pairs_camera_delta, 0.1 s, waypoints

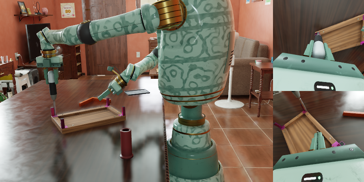R -184 34 1432, -78 61 13, -2 -22 97, 2. L -404 -46 1339, 3 96 28, 100 -1 -7, 32. Base. Camera 483, -3 -97 -26

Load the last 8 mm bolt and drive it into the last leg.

R: position x=-9 y=+34 z=-12 rotation rx=+0.9 ry=-2.7 rz=+0.8 grip=-1 | L: rotation rx=+0.3 ry=+0.7 rz=-0.1 grip=-10 | base forward=+0 left=+0 turn_left=+0.0
